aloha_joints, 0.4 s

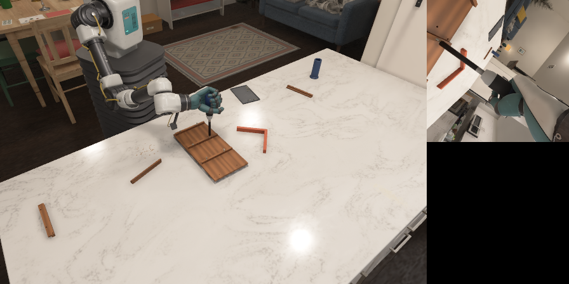R joints 36 16 92 76 -63 -137, 682 -161 194, 96 25 -10, -26 96 -7, 0, tips 36 62 104, 20 35 71, 5 35 70, -9 31 66, -23 35 55. Torso joints 276. Base. Camera 1131 -943 832, -40 62 -67, 85 53 -1
[0.622, 0.277, 1.613, 1.335, -1.095, -2.392, 0.00, 0.036, 0.062, 0.104, 0.020, 0.035, 0.071, 0.005, 0.035, 0.070, -0.009, 0.031, 0.066, -0.023, 0.035, 0.055, 0.276, 0.000, 0.000, 0.000]

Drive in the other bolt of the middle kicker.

[0.622, 0.273, 1.596, 1.341, -1.089, -2.414, 0.00, 0.035, 0.065, 0.103, 0.022, 0.044, 0.057, 0.005, 0.043, 0.056, -0.009, 0.040, 0.050, -0.018, 0.046, 0.053, 0.276, 0.000, 0.000, 0.000]
